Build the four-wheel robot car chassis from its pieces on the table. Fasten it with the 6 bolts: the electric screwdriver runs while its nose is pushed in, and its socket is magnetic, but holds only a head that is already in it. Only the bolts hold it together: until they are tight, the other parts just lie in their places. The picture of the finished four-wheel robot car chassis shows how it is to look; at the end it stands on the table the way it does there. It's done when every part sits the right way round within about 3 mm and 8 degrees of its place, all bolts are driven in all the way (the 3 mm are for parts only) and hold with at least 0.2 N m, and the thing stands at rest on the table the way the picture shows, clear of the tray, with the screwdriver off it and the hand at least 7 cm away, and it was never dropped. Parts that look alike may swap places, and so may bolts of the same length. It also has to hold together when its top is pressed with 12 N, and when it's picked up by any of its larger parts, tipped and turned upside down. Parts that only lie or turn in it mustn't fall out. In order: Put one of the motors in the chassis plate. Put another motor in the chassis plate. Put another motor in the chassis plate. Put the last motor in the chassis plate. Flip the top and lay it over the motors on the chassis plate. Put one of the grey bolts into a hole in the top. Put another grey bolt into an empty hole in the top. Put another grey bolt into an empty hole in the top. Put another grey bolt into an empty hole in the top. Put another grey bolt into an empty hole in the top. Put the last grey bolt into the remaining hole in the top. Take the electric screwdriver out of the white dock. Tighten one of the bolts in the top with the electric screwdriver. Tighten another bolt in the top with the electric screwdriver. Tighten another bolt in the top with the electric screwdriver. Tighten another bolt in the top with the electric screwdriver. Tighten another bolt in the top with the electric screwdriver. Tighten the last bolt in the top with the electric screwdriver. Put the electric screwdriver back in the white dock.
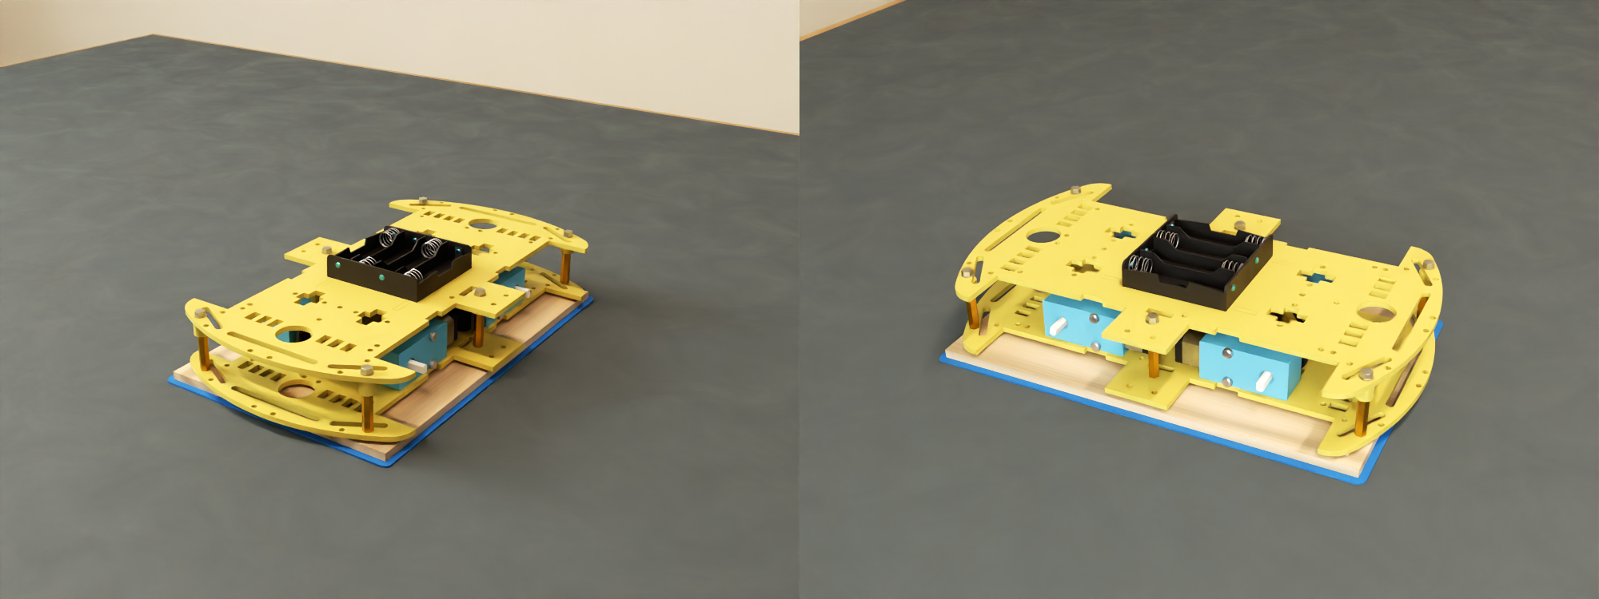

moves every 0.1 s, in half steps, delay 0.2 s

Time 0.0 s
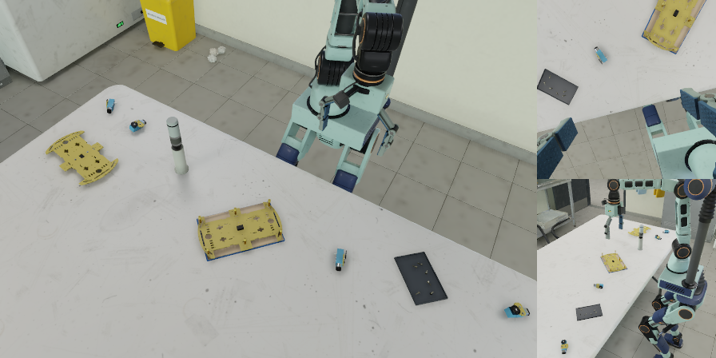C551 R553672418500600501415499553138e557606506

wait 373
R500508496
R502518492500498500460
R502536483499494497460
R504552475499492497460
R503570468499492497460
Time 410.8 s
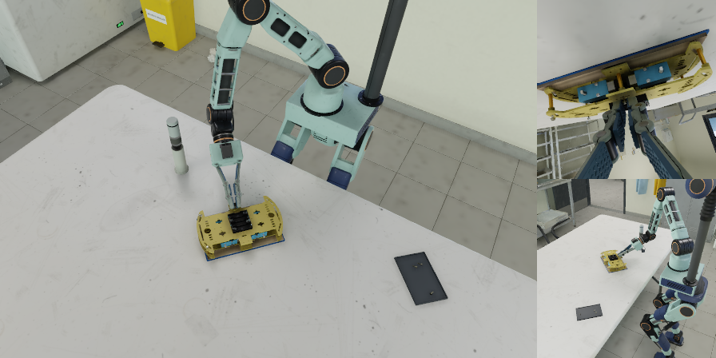C551 R481753430521546414597499523006e488635504

R498504504484500496500
R498502504490500497500
R499500502
hold
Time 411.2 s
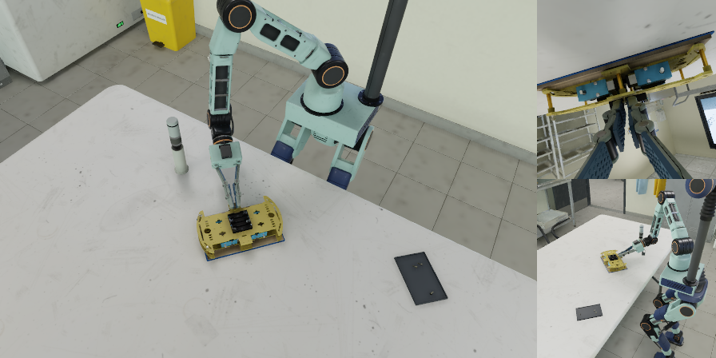C551 R481753431523535409597499524006e481643507

hold
hold
hold
hold
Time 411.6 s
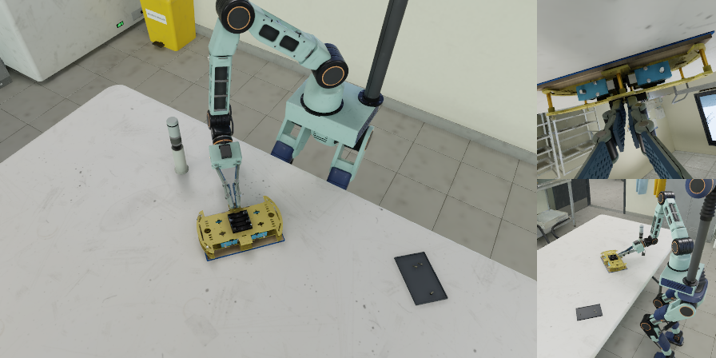C551 R481753431523535409597499524006e481643507

R502500501500500500504
hold
hold
hold
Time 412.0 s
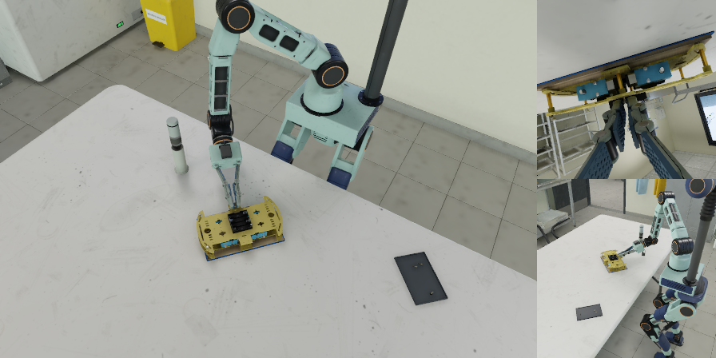C551 R481753431522535409597499524011e481643507

hold
hold
hold
R500500500500500500505
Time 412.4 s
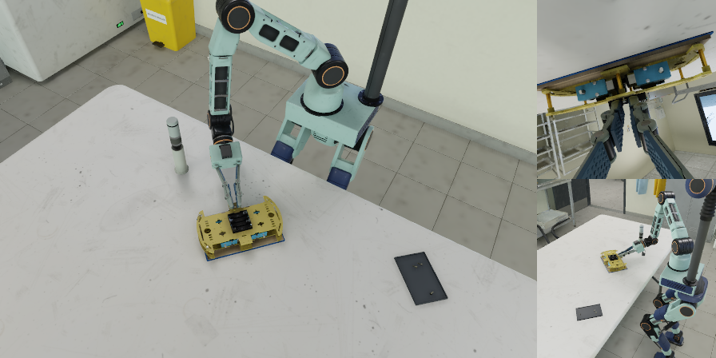C551 R481753431523535409597499524010e481643507

hold
hold
R500500500500500500497
hold
hold
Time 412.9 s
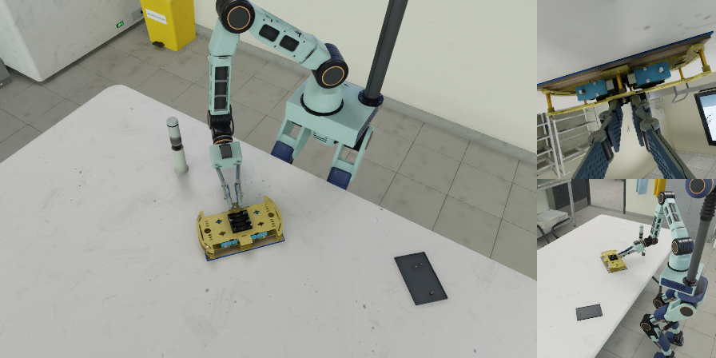C551 R481753431523535409597499524015e481643507

hold
hold
hold
hold
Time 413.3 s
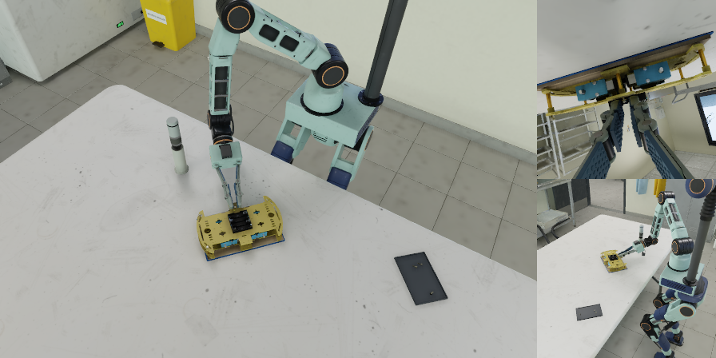C551 R481753431523535409597499524012e481643507

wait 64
R500498500
R500494500
R499486502
R498478504500500500510
